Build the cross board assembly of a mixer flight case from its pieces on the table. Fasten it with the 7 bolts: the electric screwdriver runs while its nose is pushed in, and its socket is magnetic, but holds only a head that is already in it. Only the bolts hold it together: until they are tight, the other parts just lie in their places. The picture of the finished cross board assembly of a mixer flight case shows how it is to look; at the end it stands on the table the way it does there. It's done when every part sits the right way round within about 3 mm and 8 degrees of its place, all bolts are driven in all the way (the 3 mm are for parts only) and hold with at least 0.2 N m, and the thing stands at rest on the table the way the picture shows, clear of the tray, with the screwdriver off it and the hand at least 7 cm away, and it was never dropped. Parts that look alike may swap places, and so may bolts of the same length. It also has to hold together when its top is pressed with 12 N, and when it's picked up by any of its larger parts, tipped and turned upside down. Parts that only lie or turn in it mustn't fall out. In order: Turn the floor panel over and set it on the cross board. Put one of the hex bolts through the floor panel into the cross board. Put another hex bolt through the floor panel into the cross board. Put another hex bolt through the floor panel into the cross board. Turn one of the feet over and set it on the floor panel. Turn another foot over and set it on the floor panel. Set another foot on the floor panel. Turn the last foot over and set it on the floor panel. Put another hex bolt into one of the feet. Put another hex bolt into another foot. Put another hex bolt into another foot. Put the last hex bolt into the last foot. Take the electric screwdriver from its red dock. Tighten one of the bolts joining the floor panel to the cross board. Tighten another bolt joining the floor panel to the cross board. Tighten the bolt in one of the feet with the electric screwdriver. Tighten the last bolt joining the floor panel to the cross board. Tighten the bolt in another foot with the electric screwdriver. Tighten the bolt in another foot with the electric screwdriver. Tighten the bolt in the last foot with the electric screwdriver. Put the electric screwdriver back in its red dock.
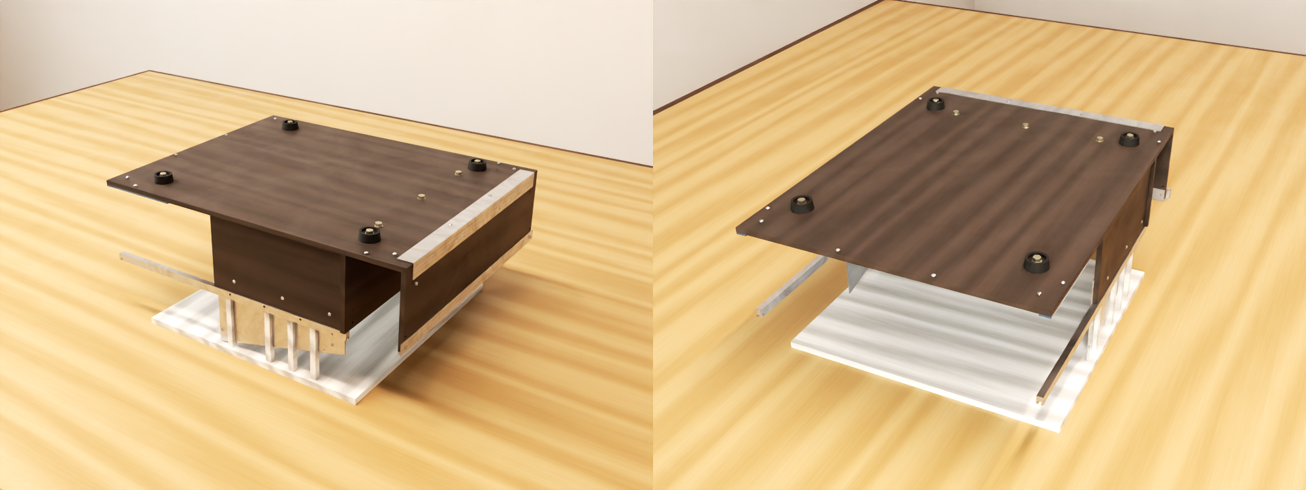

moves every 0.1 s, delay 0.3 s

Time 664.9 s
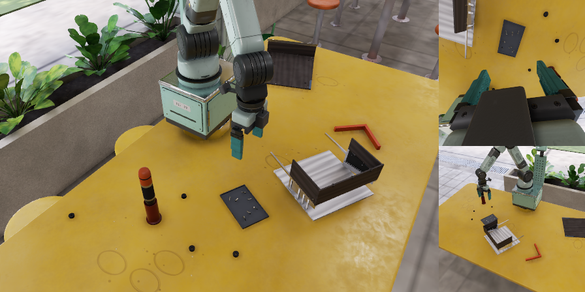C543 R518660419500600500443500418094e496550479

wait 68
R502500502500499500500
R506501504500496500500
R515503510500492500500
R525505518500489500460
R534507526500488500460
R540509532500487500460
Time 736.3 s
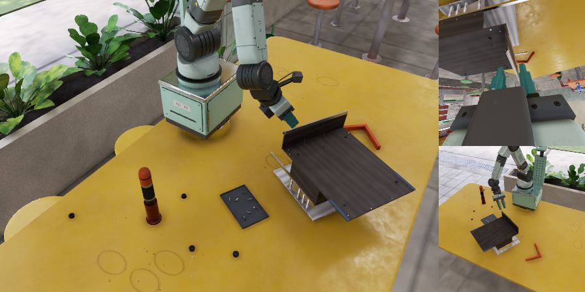C543 R554667455554581523460501592030e507551483

R493498496517510504500
R493501495517510504500
R494503495517509503500
R494505495517510502500
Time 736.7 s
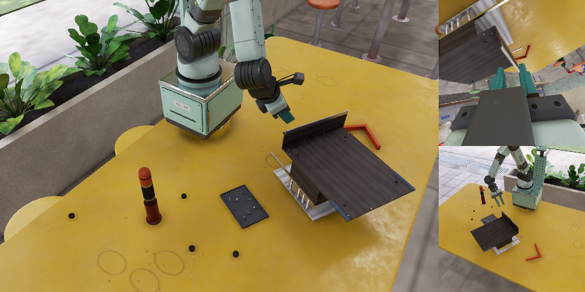C543 R550661453551579533474477594030e506551483

R495507496517510502500
R495508496517510501500
R495509495517509500500
R495510494517510500500
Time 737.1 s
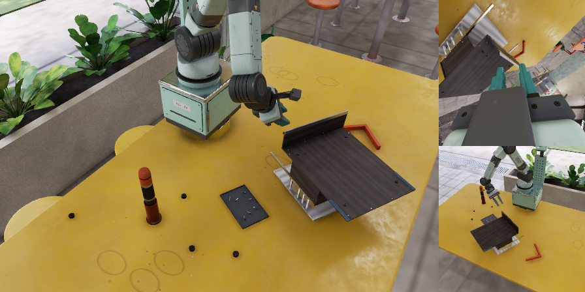C543 R548662451553572544488454588030e509556475

R496512495517510500500
R497513495517510499500
R497514495518510498500
R498515495517510497500
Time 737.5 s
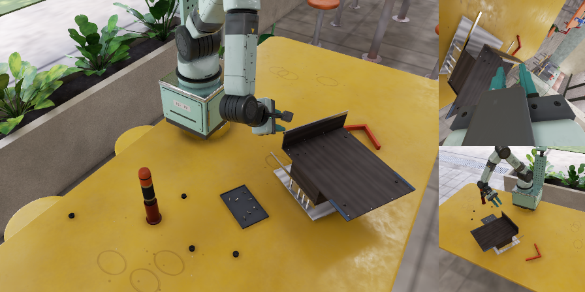C543 R545666449559561553501434575030e510563464

R498516495517510497500
R498516495517510496500
R498518495517510496500
R500519495516510495500
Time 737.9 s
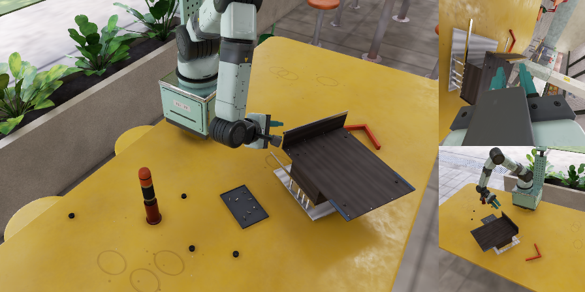C543 R544671447568545557509417555030e510573452

R501521495516510494500
R501521496516510494500
R503523497516509494500
R505525498515509494500
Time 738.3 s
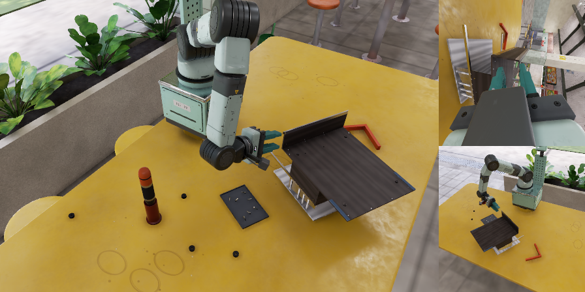C543 R544679445578527556510406532030e507587441

R509523500512508494500
R513518503509507495500
R513511504505504497500
R512505505
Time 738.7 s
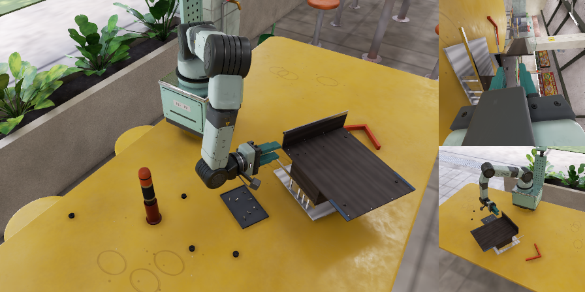C543 R545688443587508549504401510030e504604432

R508501504
hold
hold
hold
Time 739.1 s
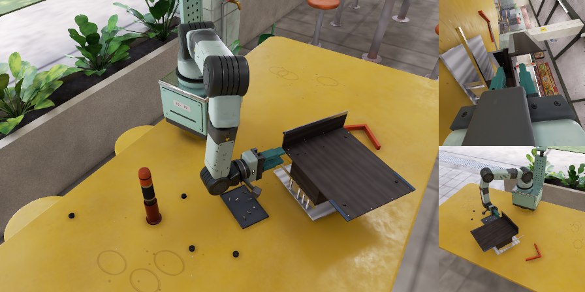C543 R550694445590500544500400500030e504613430

hold
Re469498494
hold
hold
hold
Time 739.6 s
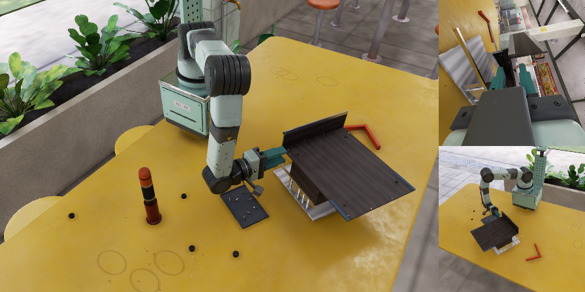C543 R551693445590500544500400500030e504613430

hold
hold
hold
hold
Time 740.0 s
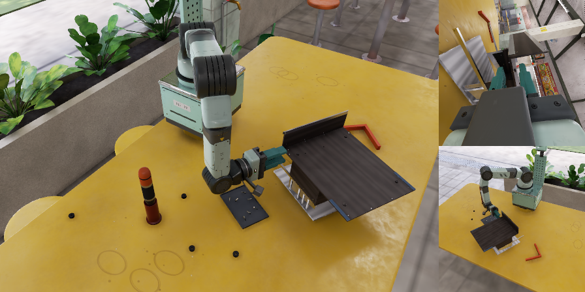C543 R551693445590500544500400500030e496612428

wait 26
R503500501
R508500504
R515500509501500500500
R521500513
R524500514
R523500513
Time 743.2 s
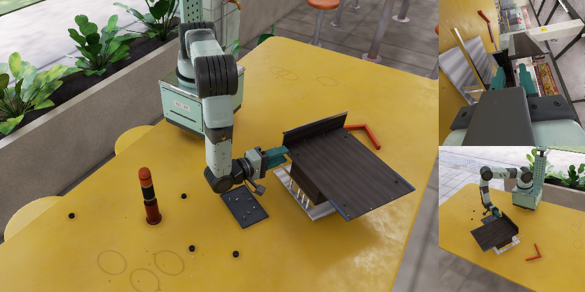C543 R553694446590500543500400500030e497612428

R521500512
R517500510
R513500508
R509500506
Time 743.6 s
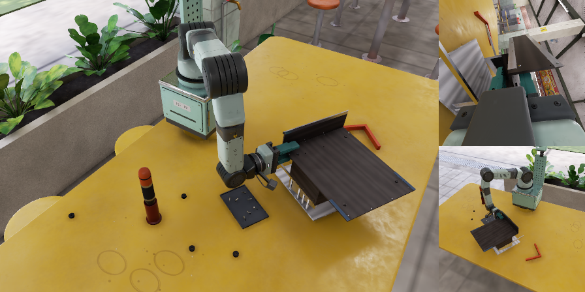C543 R562694452590500544500400500030e503613430

R505500503500500500470
hold
hold
R500500500
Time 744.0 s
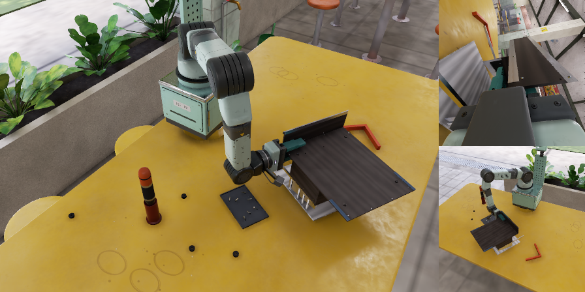C543 R567694455590500544500400499030e506613430

hold
hold
hold
hold
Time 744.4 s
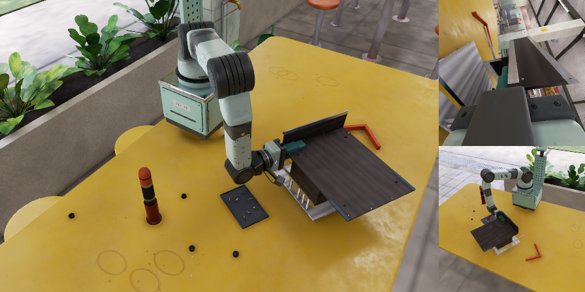C543 R568694455590500544500400500010e506613431

hold
hold
hold
Re489501497
hold
R500500500
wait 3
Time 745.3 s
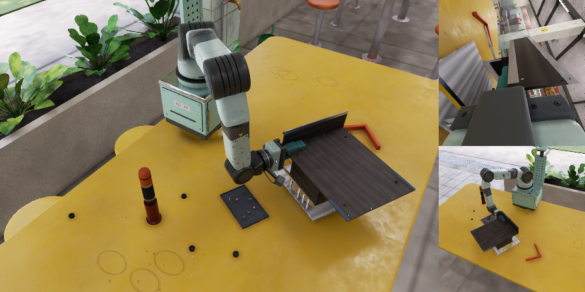C543 R568694455590500544500400500010e504613430

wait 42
R500499500
R500495500
R500489500
R500480500501500501500
R500470501503500502500
R501459501506500502500
R501451501509500503500
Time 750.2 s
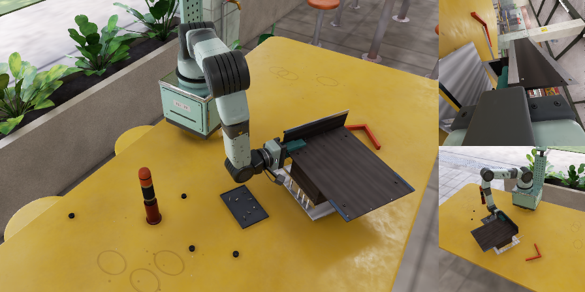C543 R568692455590500544500400499010e504611430

R501447500512500504500
R503445500514500505500
R505444498515500506500
R506446497516500506500
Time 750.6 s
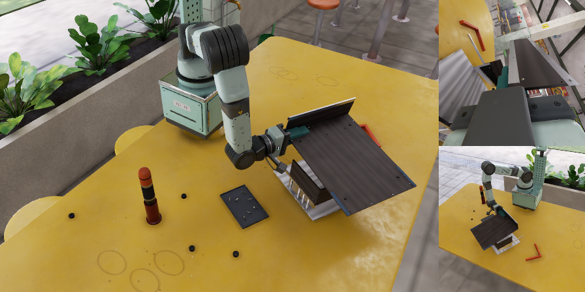C543 R568679456590501543505400492010e502595435

R506449495517500506500
R507451494517500506500
R508456492517500507500
R509458491517500507500
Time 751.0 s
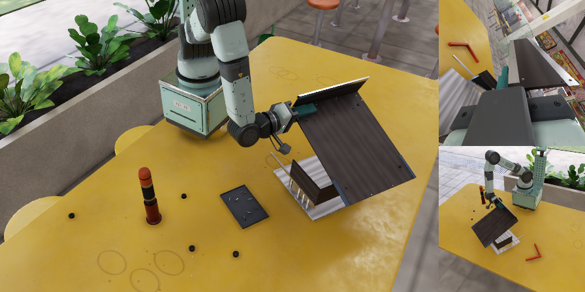C543 R569654455590501543517407468010e500575447

R509463490517500507500
R509465489517501506500
R509468488517501507500
R509470487517501507500
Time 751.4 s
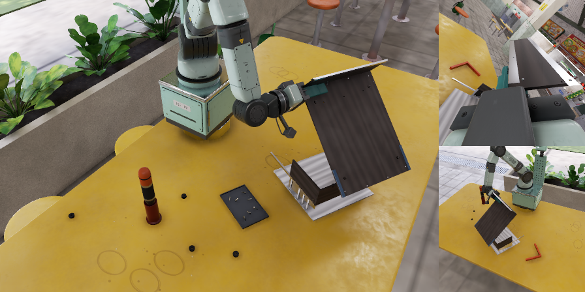C543 R573635452590501544528421446010e498563459

R510472486518500507500
R510475485518500507500
R510478485518500507500
R509481484517501507500
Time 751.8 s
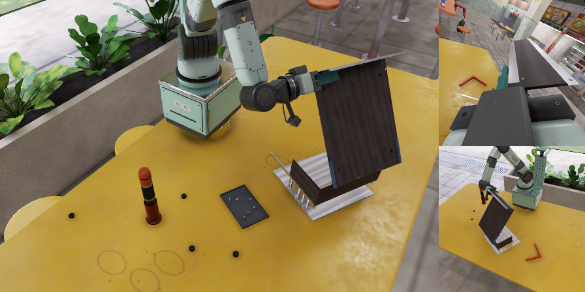C543 R576622447590501544536440428010e497558466

R509483483517501507500
R509486483518501508500
R509489483518500507500
R509492483518500507500
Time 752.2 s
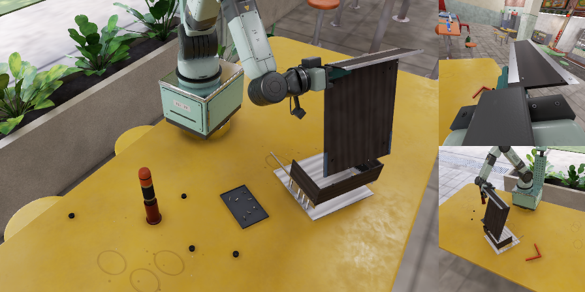C543 R580613441590501544541465416010e497557467

R509495482518500507500
R508497482518501508500
R508500482518501508500
R507502483518501508500
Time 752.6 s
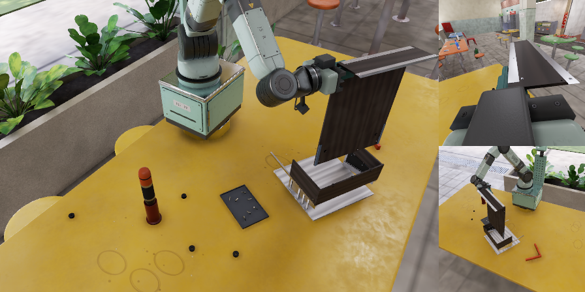C543 R584608434590501544544493410010e499559465

R507506483519500507500
R506508484518500507500
R506512484518501508500
R505514485517501508500
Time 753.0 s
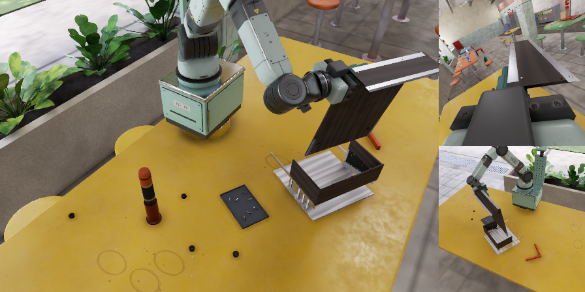C543 R587608428590501544543518411010e501563460

R504518485518501508500
R503520486518500507500
R502523487518500507500
R502527488518500508500
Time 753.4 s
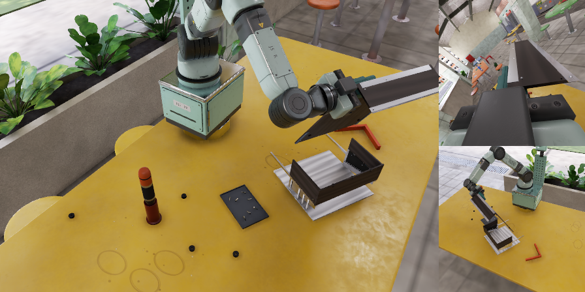C543 R590613420590501544538548421010e503569455

R502530489518501509500
R501534490519501509500
R500537491519501508500
R499540492518500507500
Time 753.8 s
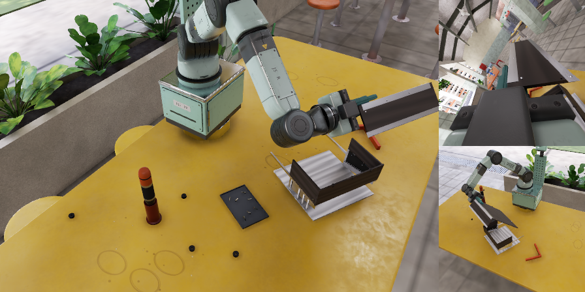C543 R591621416590500544532568434010e506577448

R499545493518500508500
R498547494518500508500
R498550496518501508500
R498554496518501508500
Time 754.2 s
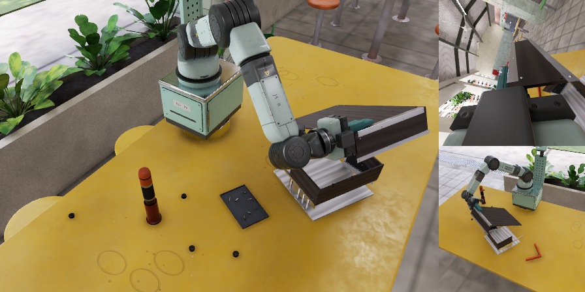C543 R591638411590501544521588456010e509587442

R499551497516500507500
R498551498515500506500
R499545498512501505500
R500539498509501504500
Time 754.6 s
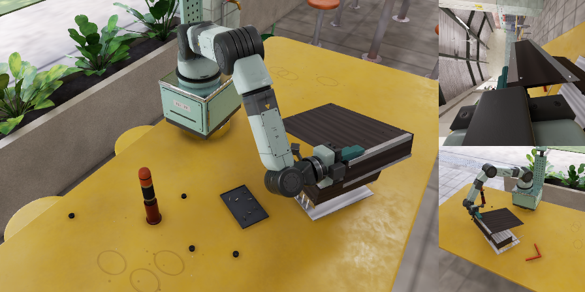C543 R591659409590501543509597479010e511601436

R500532499507500503500
R500525499
R500516499503500500500
R500508500
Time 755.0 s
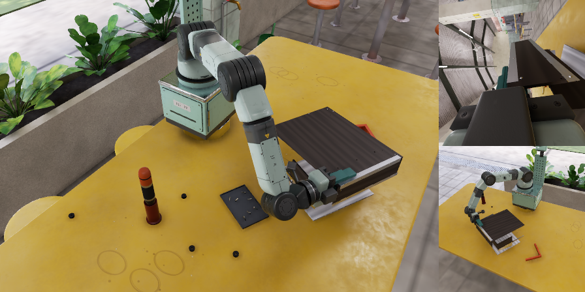C543 R590678408590501543501600496010e513618432

hold
hold
hold
hold
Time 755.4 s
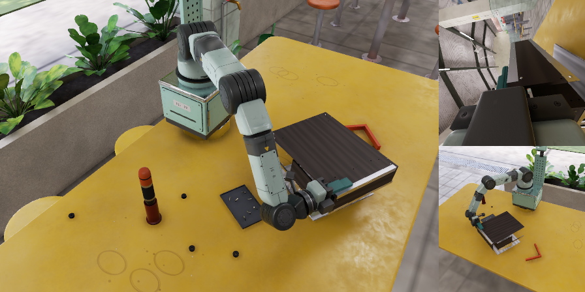C543 R590686408590500544500600499010e514625431

Re509500504
R500500500502500500500
hold
hold
R500499500
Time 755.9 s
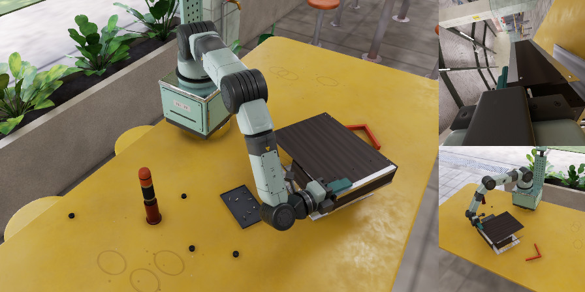C543 R590686408590500544500600499010e515625431

hold
hold
R500499500
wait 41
R500500500
R501504499502501500500
R501508499502503500500
R501510499502503500500
R500509499502503500500
R501507498
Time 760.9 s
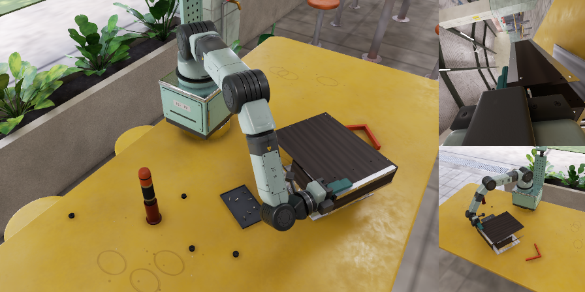C543 R590687408590500543500600500010e516626432

R500505499502501500500
R500503500
R500502500
R500501500
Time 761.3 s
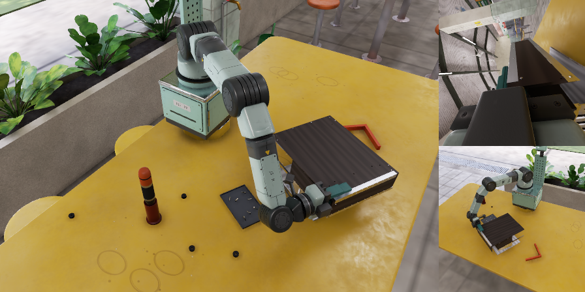C543 R591691407592500539500600501010e516628432

hold
hold
hold
Re504500502
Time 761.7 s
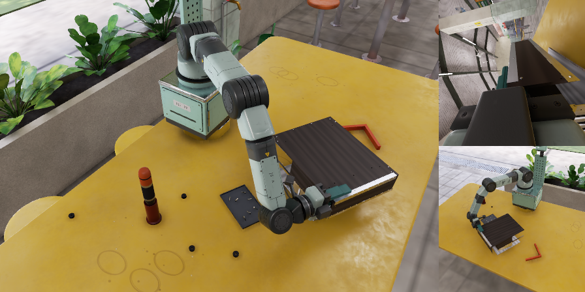C543 R591692407592500539499600501010e516629432

hold
hold
hold
hold
hold
